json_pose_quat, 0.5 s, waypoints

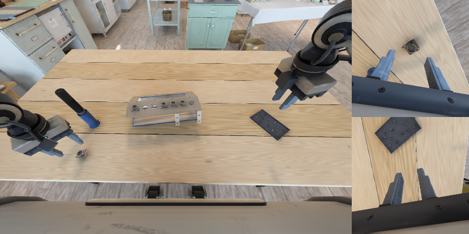R 370 -334 213, 3 -21 -98, -99 -13 0, 28. L 265 373 92, 0 0 -100, -68 73 0, 56. Base. Head 0 55. Camera 112 0 495, 57 0 -82, 0 -100 0
{"right": {"position": [0.370, -0.334, 0.213], "rotation": [0.069, 0.747, -0.656, 0.081], "gripper": 0.028}, "left": {"position": [0.265, 0.373, 0.092], "rotation": [0.002, 0.368, -0.930, 0.000], "gripper": 0.056}, "base": [0.000, 0.000, 0.000], "head": [0.000, 0.961]}

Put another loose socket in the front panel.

{"left": {"position": [0.262, 0.377, 0.074], "rotation": [0.003, 0.373, -0.928, 0.000]}}
